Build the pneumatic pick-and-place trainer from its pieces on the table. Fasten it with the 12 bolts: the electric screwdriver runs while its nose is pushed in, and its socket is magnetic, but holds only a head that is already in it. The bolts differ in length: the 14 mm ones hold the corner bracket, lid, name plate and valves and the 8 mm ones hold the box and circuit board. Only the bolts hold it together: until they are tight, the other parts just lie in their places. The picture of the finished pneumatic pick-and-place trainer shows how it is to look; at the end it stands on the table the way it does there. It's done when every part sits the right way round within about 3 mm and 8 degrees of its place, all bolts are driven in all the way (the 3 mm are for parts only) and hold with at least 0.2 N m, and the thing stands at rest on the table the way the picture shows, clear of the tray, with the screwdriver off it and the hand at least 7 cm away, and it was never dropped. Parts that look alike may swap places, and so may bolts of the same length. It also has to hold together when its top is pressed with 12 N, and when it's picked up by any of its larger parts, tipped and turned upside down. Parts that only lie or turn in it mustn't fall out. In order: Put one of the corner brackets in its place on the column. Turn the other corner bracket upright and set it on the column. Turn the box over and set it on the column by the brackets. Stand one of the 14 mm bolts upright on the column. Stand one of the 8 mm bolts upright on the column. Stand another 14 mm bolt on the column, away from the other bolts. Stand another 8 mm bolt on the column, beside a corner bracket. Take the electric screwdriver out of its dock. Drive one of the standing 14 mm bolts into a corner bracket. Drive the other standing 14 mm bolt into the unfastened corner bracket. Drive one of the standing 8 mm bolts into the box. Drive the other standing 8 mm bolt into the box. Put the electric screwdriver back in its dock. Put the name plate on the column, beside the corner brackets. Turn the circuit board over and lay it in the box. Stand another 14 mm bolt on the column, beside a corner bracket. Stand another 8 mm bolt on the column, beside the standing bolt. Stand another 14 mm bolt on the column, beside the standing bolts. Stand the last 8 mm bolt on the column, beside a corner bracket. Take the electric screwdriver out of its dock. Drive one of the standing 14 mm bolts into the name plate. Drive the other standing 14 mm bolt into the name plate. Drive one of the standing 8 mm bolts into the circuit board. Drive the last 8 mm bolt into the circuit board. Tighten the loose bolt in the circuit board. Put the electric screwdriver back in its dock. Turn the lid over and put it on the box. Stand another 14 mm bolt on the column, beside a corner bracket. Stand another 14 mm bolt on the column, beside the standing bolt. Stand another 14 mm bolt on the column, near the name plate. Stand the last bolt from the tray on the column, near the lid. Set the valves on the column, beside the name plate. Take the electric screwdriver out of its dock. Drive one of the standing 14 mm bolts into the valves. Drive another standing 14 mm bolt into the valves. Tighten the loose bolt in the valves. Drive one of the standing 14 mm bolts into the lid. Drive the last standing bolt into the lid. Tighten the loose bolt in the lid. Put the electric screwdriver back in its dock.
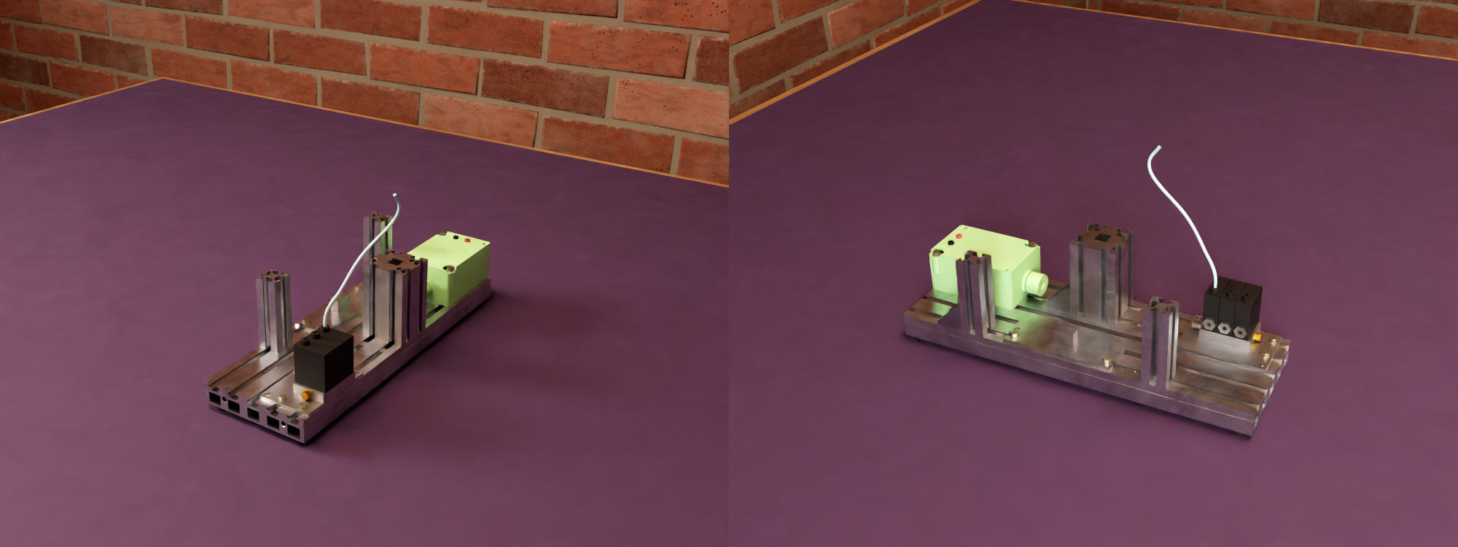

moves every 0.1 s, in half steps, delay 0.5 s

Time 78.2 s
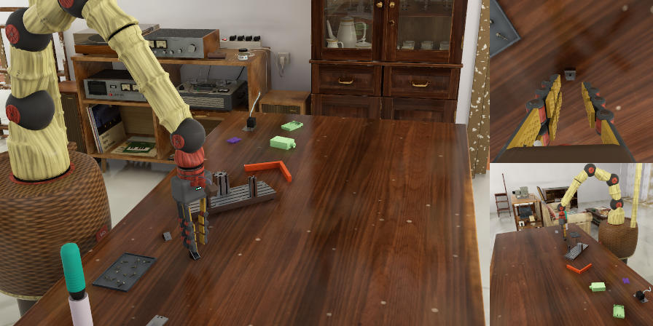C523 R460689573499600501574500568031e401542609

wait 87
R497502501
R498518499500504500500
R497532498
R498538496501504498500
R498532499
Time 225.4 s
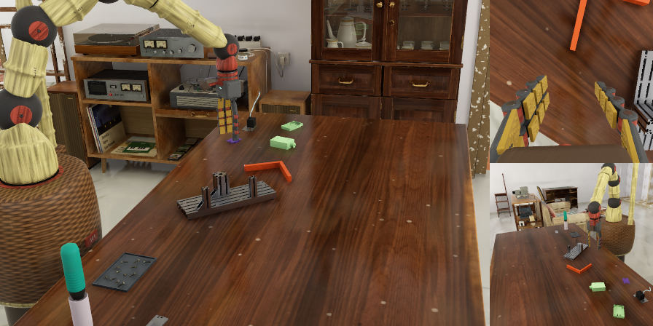C523 R482666715501600500543500410068e404541669

R497496498 B500560501
B500558501
B500555501
B500551501
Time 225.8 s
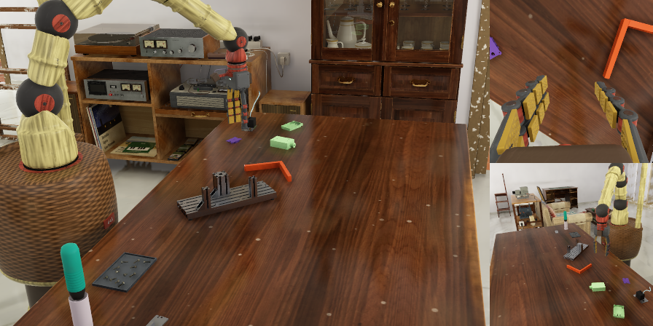C523 R490667743501600500543500410068e411541695

B500548501
B501544501
B501540501
B500536501
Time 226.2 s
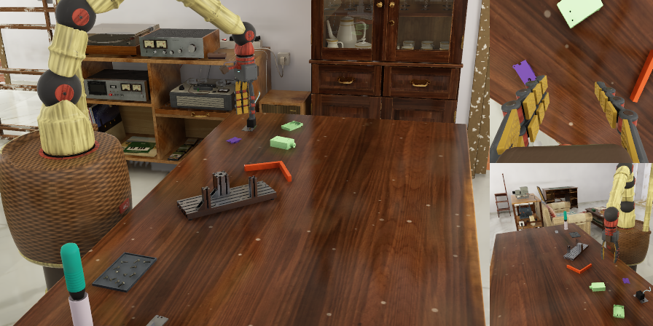C523 R496667766501600500544500410068e418541718

B500531500
B500526500
B500520500
B500515500
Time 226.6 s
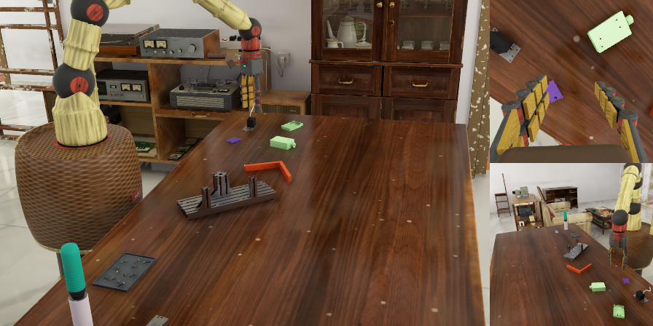C523 R500666782501600500544500410068e423541736

B500509500
hold
hold
hold
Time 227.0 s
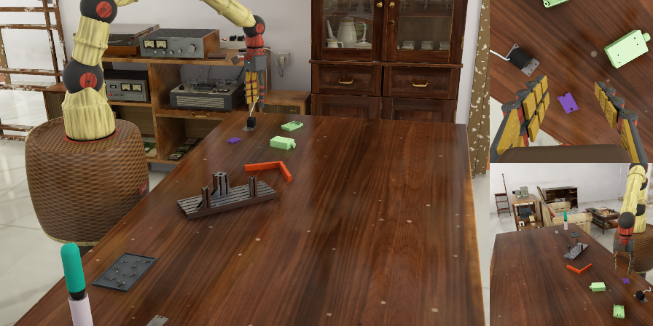C523 R504667793501600500544500410068e426541746

hold
hold
hold
hold
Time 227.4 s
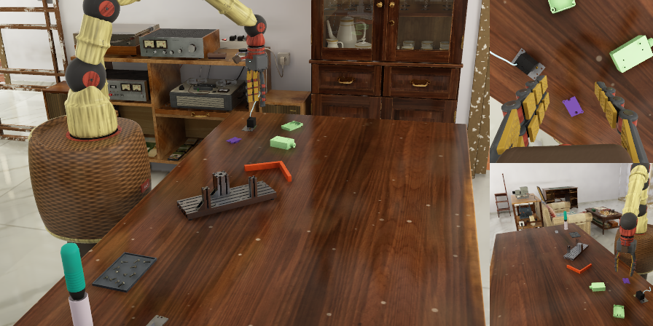C523 R504666794501600500544500410068e426541749

hold
hold
hold
hold
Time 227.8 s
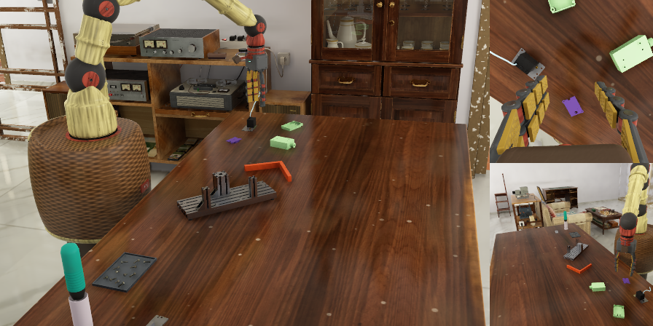C523 R504666795501600500544500410068e427541749

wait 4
R506500492501508506500
R519508479501522513500
R537516462502538523500
R546520449502552533500
R551520440503560535500
R552520439503562538500
R552518439503560538500
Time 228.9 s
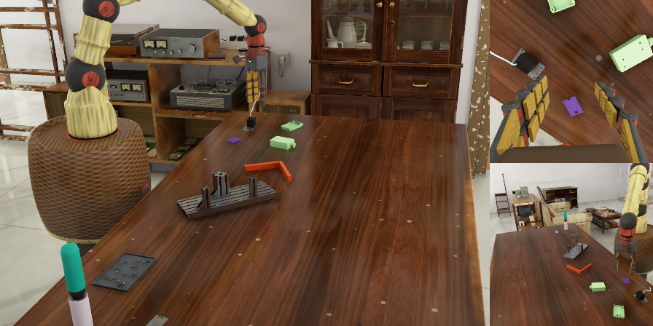C523 R506667793497600501538502407068e430543748

R554518437503560535500
R552522439503560535500
R552528439503562535500
R546540444502550530500
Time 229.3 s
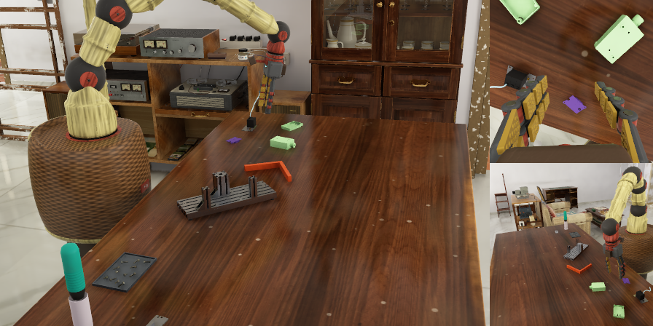C523 R516672784477597507503508400068e447556743

R536550452502528518500
R517548471501510506500
R499534490
R491514503
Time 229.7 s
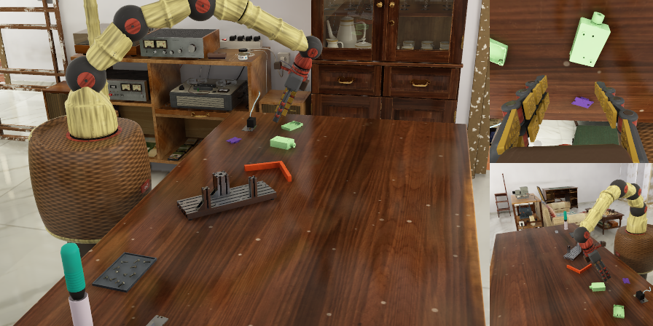C523 R528676771458588523460504409068e463575732

R491504503
hold
R498498499500500500500
R498496499
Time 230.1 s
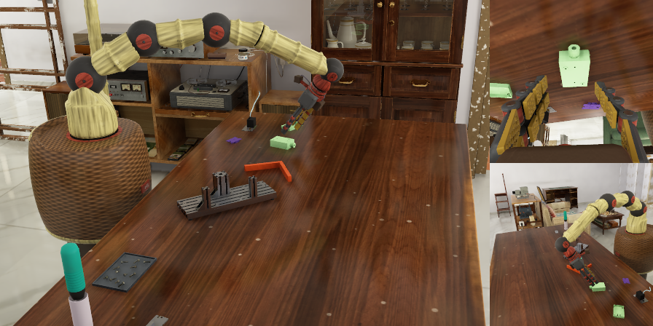C523 R535687762453582532443499418068e470588727

hold
hold
hold
R497496498
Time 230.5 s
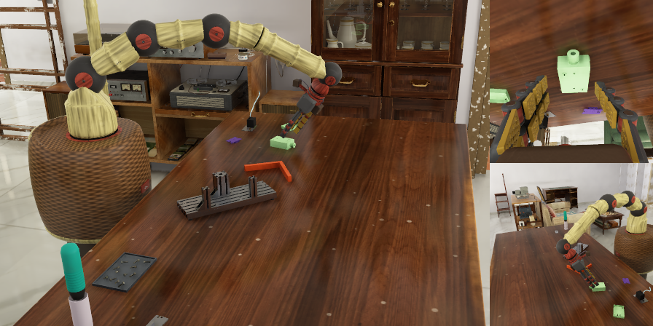C523 R534688763453583532443500418068e469588727

hold
hold
hold
hold
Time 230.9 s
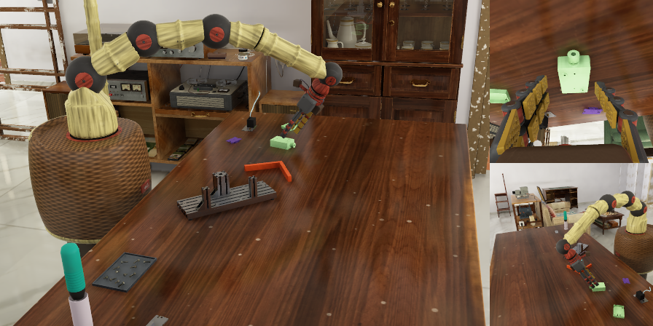C523 R534688763453583532443500418068e469588727

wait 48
R490506501
R476522503
R470532506500502500500
R473530508
R480522508
R483518508
R488512504
hold
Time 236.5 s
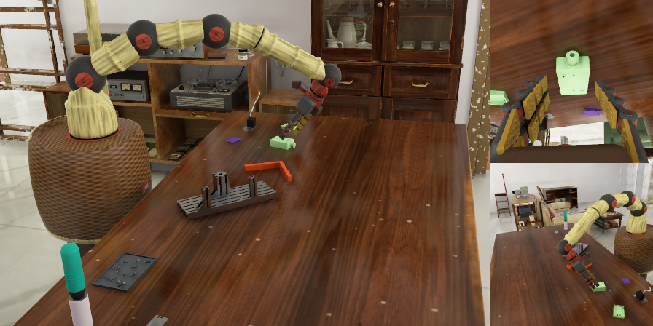C523 R532691764453582532443499418068e469587728

R496496499
hold
R496496499500500500460
R497498498500500500460
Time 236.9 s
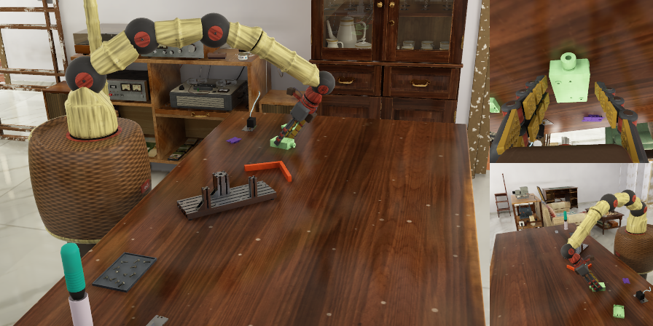C523 R528697766453583532443499418068e468588729

R498496499500500500460
R498496499
hold
R496496499500500500460
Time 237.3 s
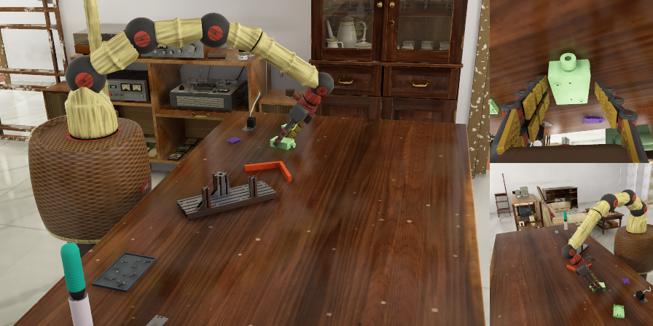C523 R528697766453583532443499418068e468587729

R497496498501500498460
R497496498501500498490
R498496499500500500490
R498496499500500500490
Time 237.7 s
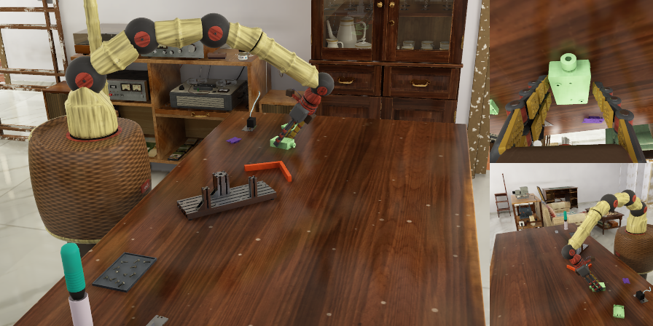C523 R528697766453582532443499418053e468588729

hold
hold
hold
hold
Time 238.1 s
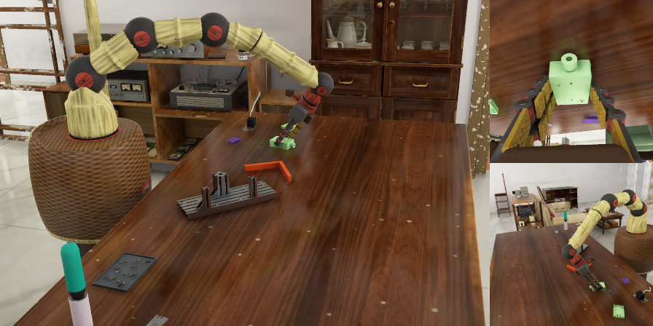C523 R528697766453583532443499418049e468587729

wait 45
R496492499
R498476499
R498458499498502499500
R500454500482510491500
R498464503464518481500
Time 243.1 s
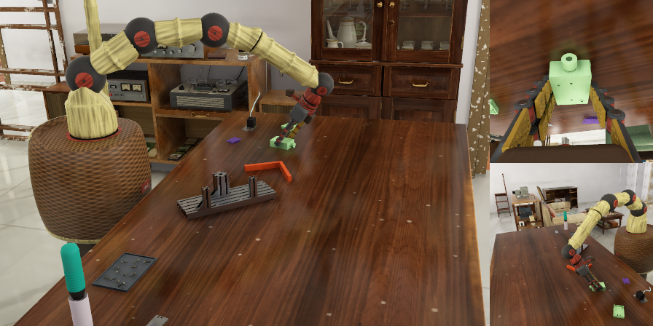C523 R528697766454583532443500418049e468587729

R498474506452524475500
R501480506447528475500
R502482504446530474500
R502482504445530471500
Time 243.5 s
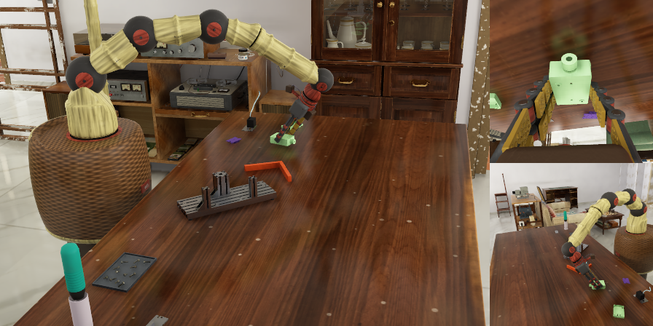C523 R528692766456585530440498420049e466581729

R500482507445528471500
R499484509445528471500
R501488510444528472500
R499492509444530472500
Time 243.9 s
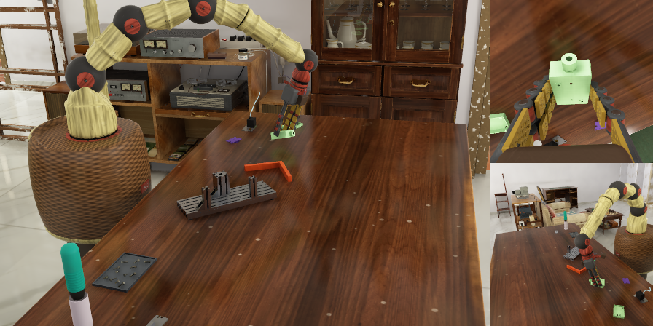C523 R528688766475597504424483437049e456567738

R499496509444530472500
R499500509445530471500
R497504508445528471500
R497508505444528472500
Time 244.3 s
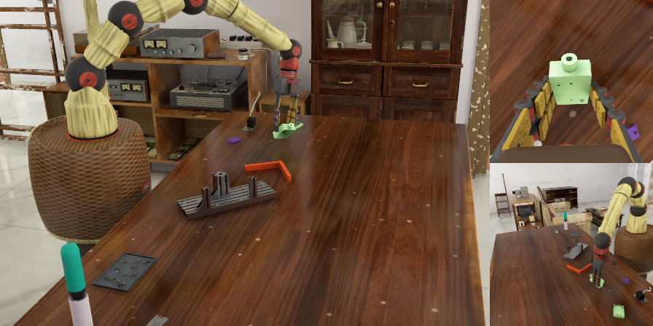C523 R529685768493594465409480465049e450565751

R497514505452524475500
R497522505460520481500
R496522502476512489500
R495522497
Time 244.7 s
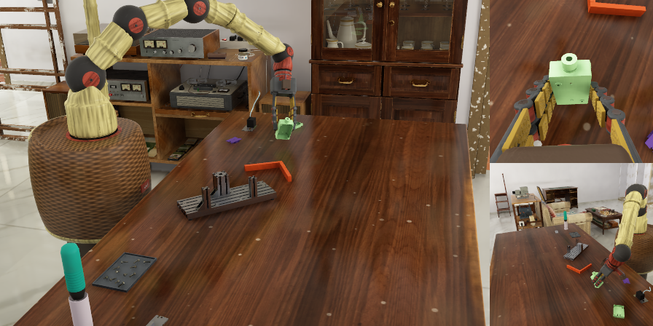C523 R529686770499575434401490491049e450577765

R496510495
R495502497
hold
hold
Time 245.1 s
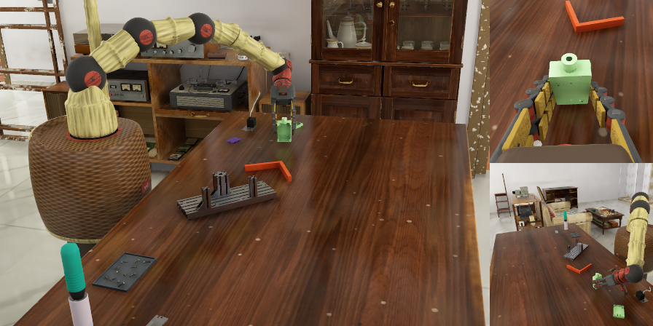C523 R529690771497558418400501505049e453598774

hold
hold
hold
R497498498
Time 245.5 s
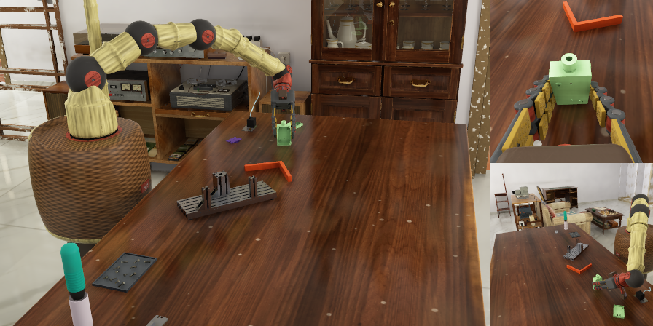C523 R529692770497558418400501504049e453599774

R499500497
R499502497
R499502497
R498502499
R497500501
R497496498
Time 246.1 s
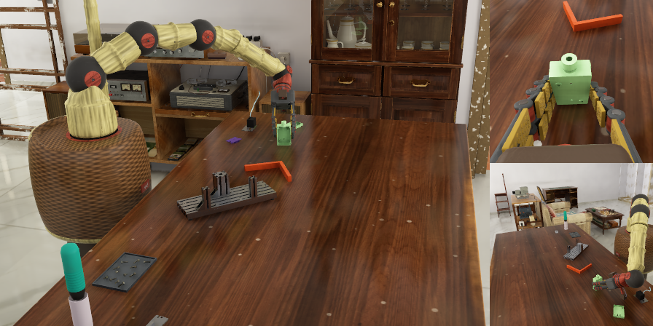C523 R529692770497558418400501504049e453600774

hold
hold
hold
hold
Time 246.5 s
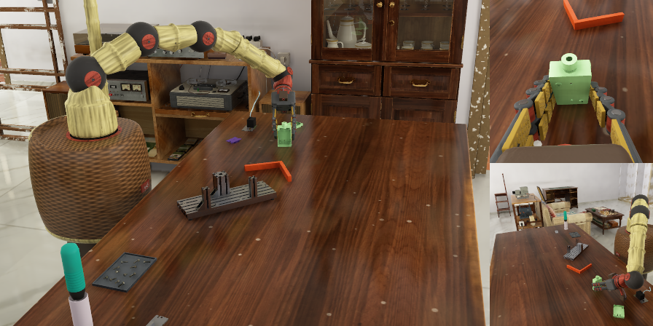C523 R529693770497557418400501505049e454601774

hold
hold
hold
hold
R497496501501500498519
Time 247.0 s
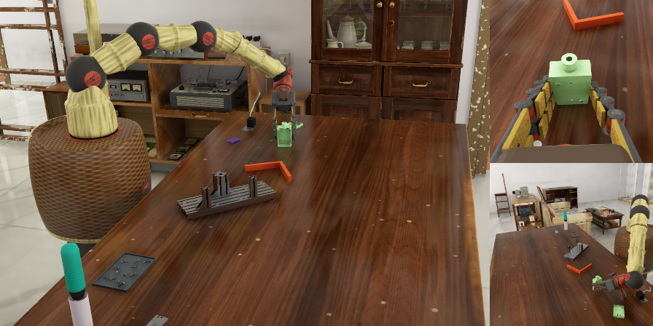C523 R529693770497558418400501504049e454601774

hold
hold
hold
hold
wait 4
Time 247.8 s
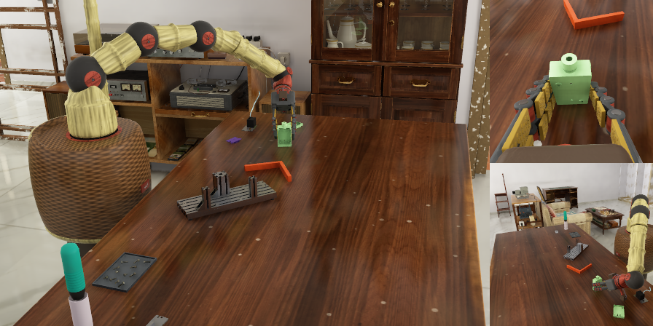C523 R529693771497558419400501504056e453601774

hold
hold
hold
hold
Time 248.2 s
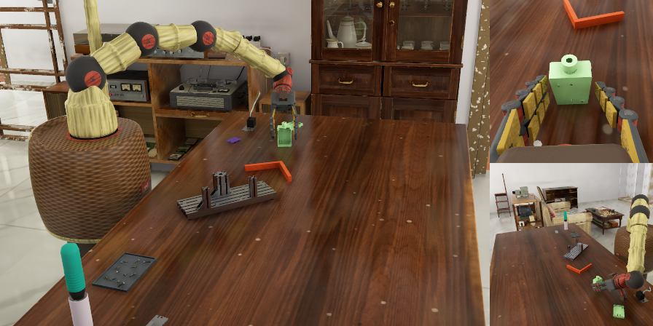C523 R529693771497558419400501504068e453601774

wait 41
R498490506
R497480519
R497468534
R496460545
R497450534510500499500
R496438509527500499500
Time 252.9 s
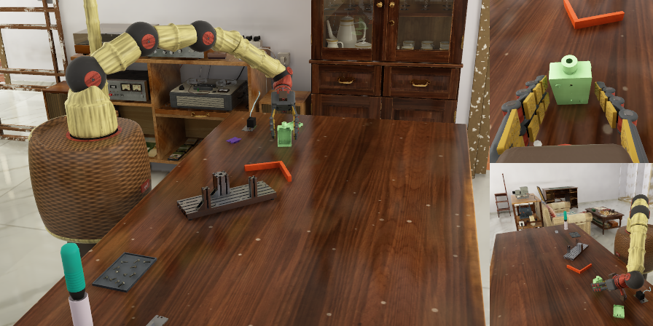C523 R529693771497558419400501504068e453601775

R498428489544500498500e493356452
R493432481562500498500
R494442479569500498500
R494456472573502498500
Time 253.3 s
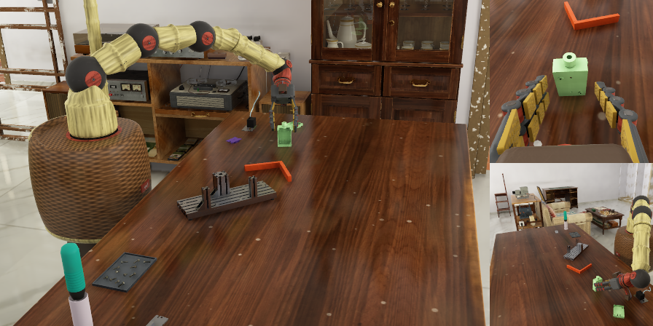C523 R529685779497561421400501504068e452600777

R494462465572502500500
R496464459572502500500
R496472452572500500500
R499482447573500498500
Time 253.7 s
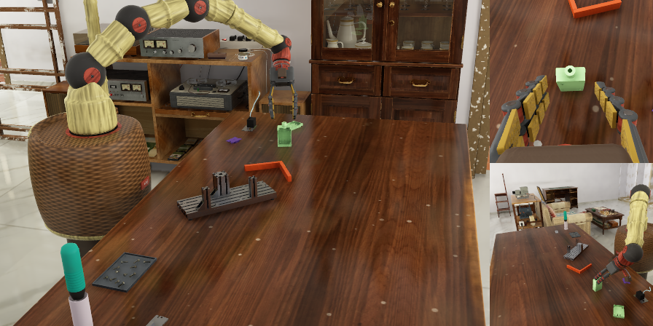C523 R528673775499588453400501504068e447565763

R499494444573500498500e506476396
R499504447573502498500
R500512450572502497500
R497524450570500499500
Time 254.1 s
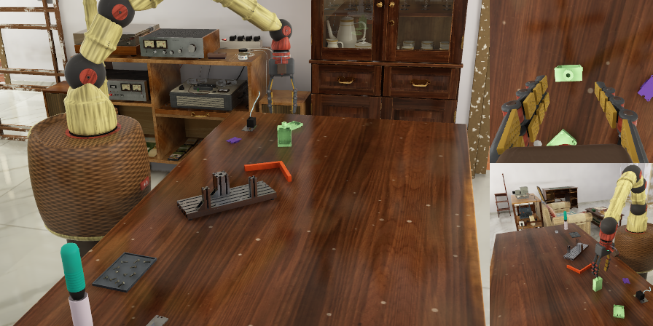C523 R528667767500600501400500505068e441545740

R498530456572500497500
R499538466572500497500e569598414
R497552476556500499500
R497566486530500498500
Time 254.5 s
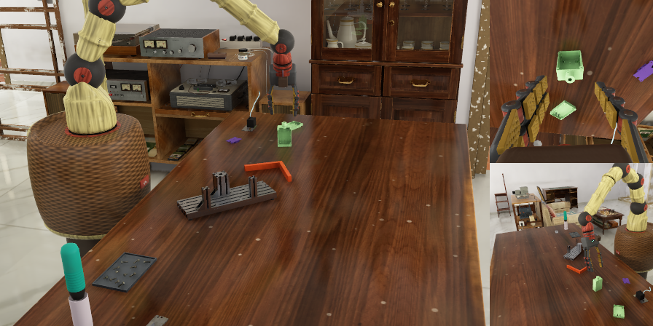C523 R528668758502590544400499505068e441542720

R494562498
R495536511
R497512512
hold
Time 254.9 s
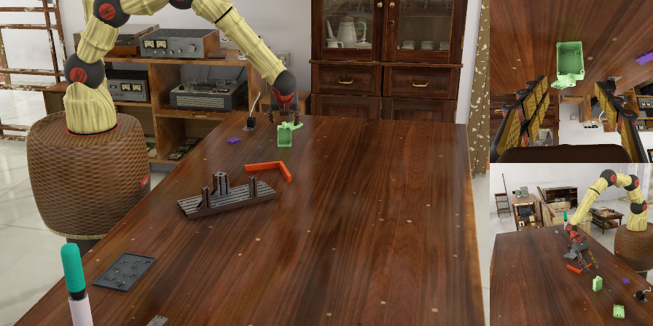C523 R529676750503562579400499505068e452558704

hold
hold
hold
hold
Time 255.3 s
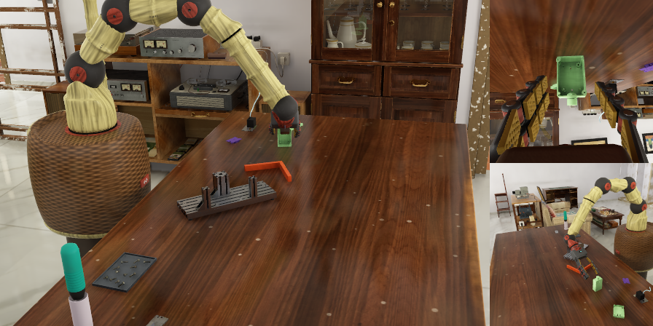C523 R528685752503558581400499504068e456566703

hold
hold
hold
hold
hold
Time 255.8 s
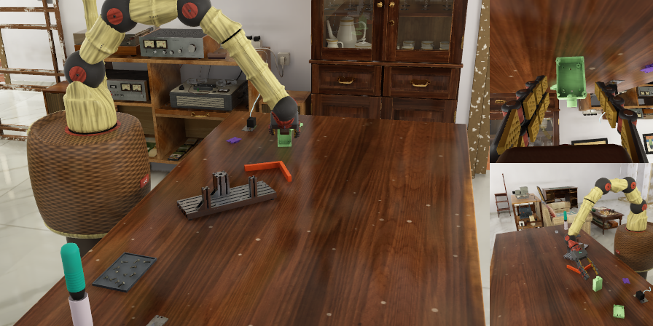C523 R528686752503559581400499505068e456566703

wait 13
R498504511500502500500
R498516528500506500500
R499522538500506500500
R502520537
R503516528
R502514523
R499508516
hold
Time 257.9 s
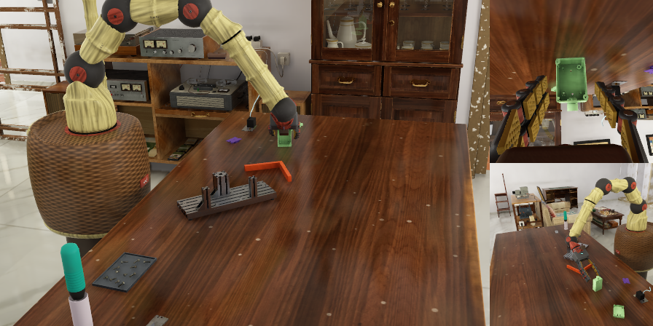C523 R528689756505559581400499507068e456567706

hold
hold
R498496499500502500460
R498496499500502500460
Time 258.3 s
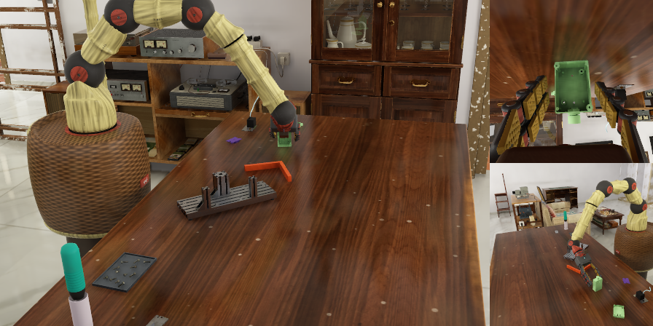C523 R529693762505559581400499508068e458570709

R498496499500500500460
hold
R498496499501500498460
R497496498501500498460
R497496498500500500490
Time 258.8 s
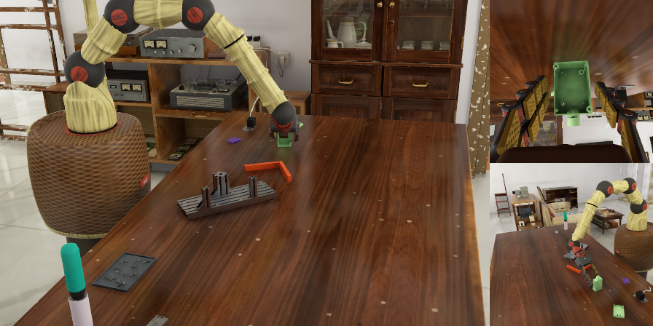C523 R529693762506559581400499508068e458570709

R498496499500500500490
R497496501500500500490
hold
hold
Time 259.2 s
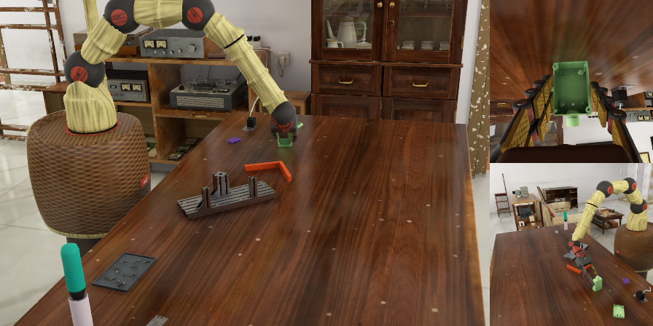C523 R529693762506558581400499508051e458570709

hold
hold
hold
hold
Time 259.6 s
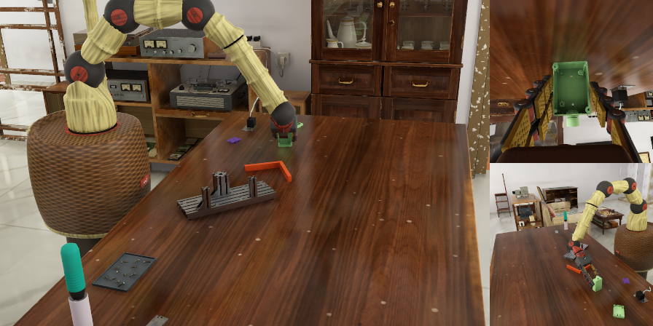C523 R529693762506559581400499508050e458570709

R498496499
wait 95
R498494499
R497478498
R494460498498500499500
R493456500479498498500
R492466504457494496500
R497476508441492495500
R499486509434492495500
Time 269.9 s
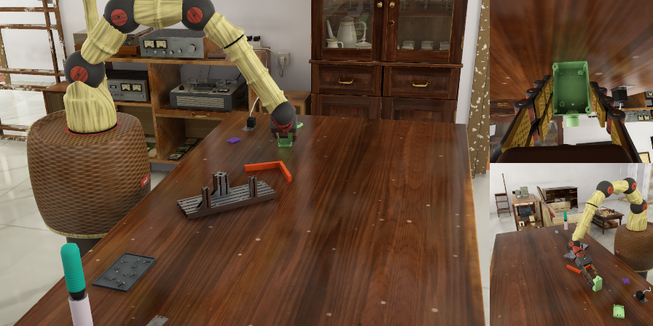C523 R529692762506558581400499508049e457569709

R499492509431492492500
R498498511431490492500
R498502511431490492500
R499504509432492491500
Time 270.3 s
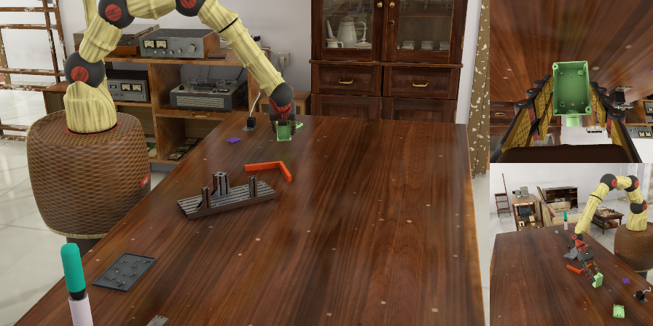C523 R528685763505580560400503504049e451556716

R498508506432492491500
R498510506432492491500
R499512504432492491500
R502514504430492490500
